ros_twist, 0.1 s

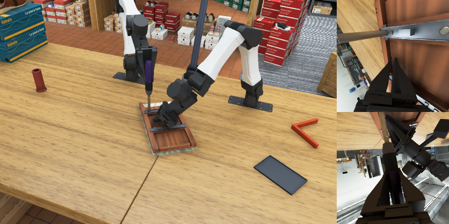R 330 -92 181, 71 57 -42, -63 78 0, 27. L 375 -46 32, 30 -65 -70, -12 70 -71, 8. Camera 1211 289 725, -77 -26 -59, -34 94 3

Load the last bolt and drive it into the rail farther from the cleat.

right_twist: {linear: {x: -0.003, y: 0.004, z: -0.003}, angular: {x: -0.03, y: -0.02, z: 0.03}}
right_gripper: {position: 0.017}
left_twist: {linear: {x: 0.000, y: 0.000, z: 0.000}, angular: {x: 0.00, y: 0.00, z: 0.00}}
left_gripper: {position: 0.008}
